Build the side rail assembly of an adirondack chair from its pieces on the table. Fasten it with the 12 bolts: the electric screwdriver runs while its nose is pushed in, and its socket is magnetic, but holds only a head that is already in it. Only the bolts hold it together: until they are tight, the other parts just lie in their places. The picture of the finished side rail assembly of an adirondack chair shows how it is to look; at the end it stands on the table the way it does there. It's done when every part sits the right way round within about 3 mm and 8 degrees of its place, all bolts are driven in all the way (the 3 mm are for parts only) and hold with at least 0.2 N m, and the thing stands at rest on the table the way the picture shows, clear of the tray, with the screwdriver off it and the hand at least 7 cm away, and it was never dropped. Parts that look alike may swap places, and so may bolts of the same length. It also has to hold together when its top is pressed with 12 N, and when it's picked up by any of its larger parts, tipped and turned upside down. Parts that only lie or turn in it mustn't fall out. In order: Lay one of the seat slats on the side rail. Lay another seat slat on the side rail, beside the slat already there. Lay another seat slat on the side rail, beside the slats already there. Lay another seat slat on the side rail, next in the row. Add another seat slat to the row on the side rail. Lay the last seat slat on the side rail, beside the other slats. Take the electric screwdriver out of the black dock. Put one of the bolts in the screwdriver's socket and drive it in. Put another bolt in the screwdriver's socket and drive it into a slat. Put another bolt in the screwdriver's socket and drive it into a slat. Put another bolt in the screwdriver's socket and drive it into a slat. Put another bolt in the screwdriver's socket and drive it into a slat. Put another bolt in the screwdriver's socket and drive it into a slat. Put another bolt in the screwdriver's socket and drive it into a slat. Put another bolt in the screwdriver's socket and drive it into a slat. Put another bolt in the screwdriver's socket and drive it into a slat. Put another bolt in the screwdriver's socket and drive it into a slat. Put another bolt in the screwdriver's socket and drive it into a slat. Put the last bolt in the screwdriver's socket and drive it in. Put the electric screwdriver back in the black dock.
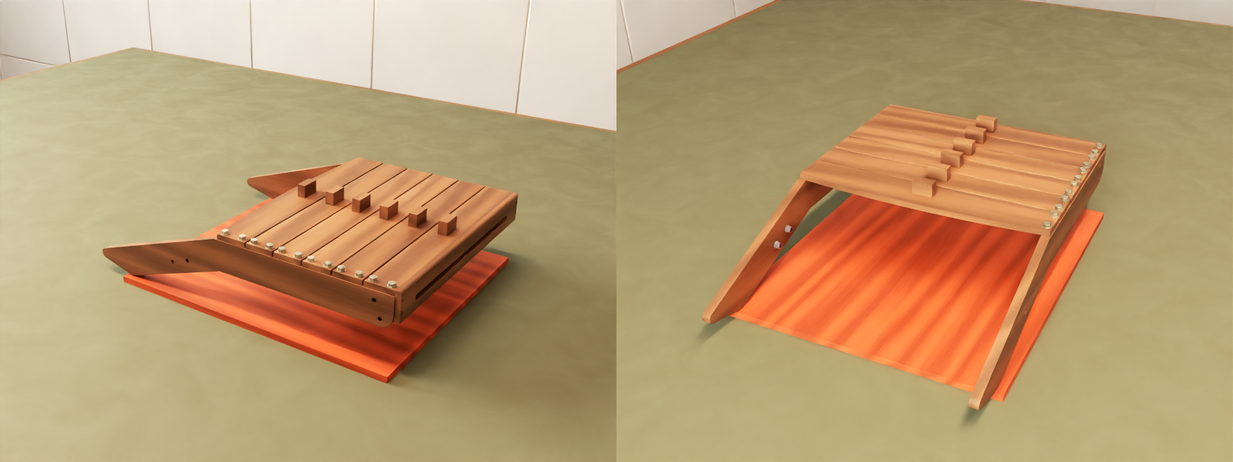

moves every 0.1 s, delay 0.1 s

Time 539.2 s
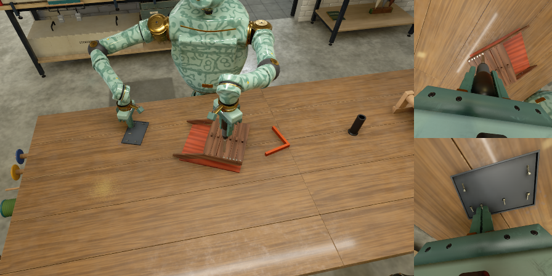C550 R403767489498600498485498401001e367698551 L517707430500600500443500582034e559675482

R500499501
hold
R500500501500500500508
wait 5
R500497500 L499498502
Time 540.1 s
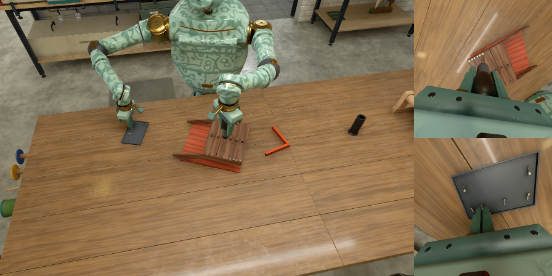C550 R403767489498600498485498401002e367698551 L517707430500600500443500582034e559675482

R500490500 L495498507500497500500
R501482500500500498500 L489498513500494500500
R506477500501499492500 L481497520500491500500
R512476500501497484500 L474497527500488500500
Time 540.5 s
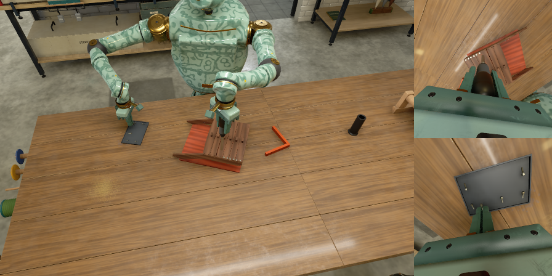C550 R404762488501600498485499401002e366696551 L514707434500600500438500578034e559675482

R517475500501496477500 L470498532500485500500
R521476500501496473500 L468499534501484500500
R525479500501496471500 L467499534501484500500
R528483499500496470500 L466499534500484500500
